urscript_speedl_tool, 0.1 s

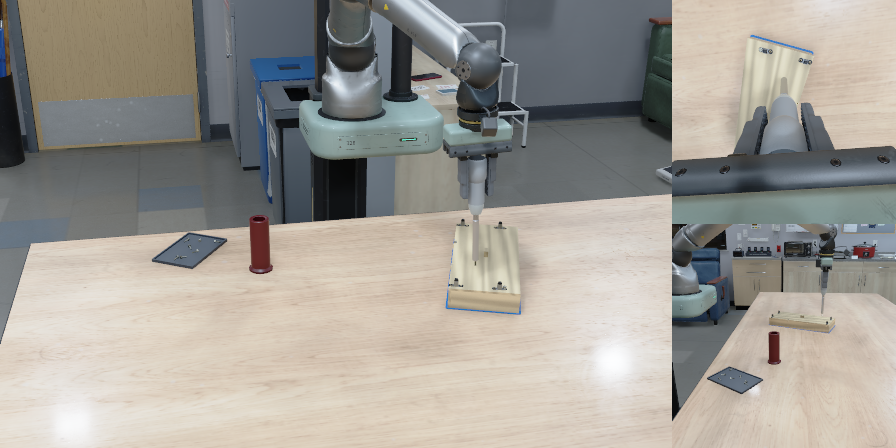R 250 551 1446, 5 100 2, -99 5 -16, 35. Base. Camera 771, 0 39 92, 100 0 0

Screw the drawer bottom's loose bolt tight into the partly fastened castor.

speedl(in_tool([0.086, -0.031, 0.007, 0.09, 0.03, 0.65]), a=5)
rq_move(197)
set_base([0.000, 0.000, 0.00])
